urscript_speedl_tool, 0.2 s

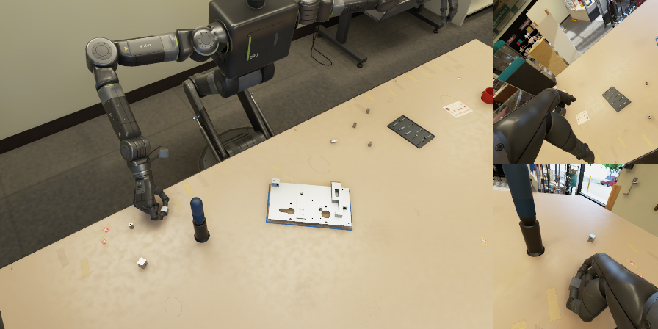R -260 1051 680, 44 89 -8, -18 0 -98, 5, tips 18 32 107, 18 60 108, 7 43 64, -10 41 58, -21 41 52. L 621 689 1244, 0 100 0, -54 0 84, 96, tips 15 12 123, 21 -106 124, 4 -106 125, -13 -107 122, -28 -104 102. Base. Camera 1057, 0 77 64, 100 0 0

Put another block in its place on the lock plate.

speedl(in_tool([0.000, 0.000, 0.000, 0.00, 0.00, 0.00]), a=5) # right
rq_move(255) # right
set_thumb([0.000, 0.000, 0.000]) # right
set_index([0.000, 0.000, 0.000]) # right
set_middle([0.000, 0.007, -0.005]) # right
set_ring([-0.004, 0.012, -0.010]) # right
set_little([0.000, 0.000, 0.000]) # right
speedl(in_tool([0.000, 0.000, 0.000, 0.00, 0.00, 0.00]), a=5) # left
rq_move(0) # left
set_thumb([0.000, 0.000, 0.000]) # left
set_index([0.000, 0.000, 0.000]) # left
set_middle([0.000, 0.000, 0.000]) # left
set_ring([0.000, 0.000, 0.000]) # left
set_little([0.000, 0.000, 0.000]) # left
set_base([0.000, 0.000, 0.00])
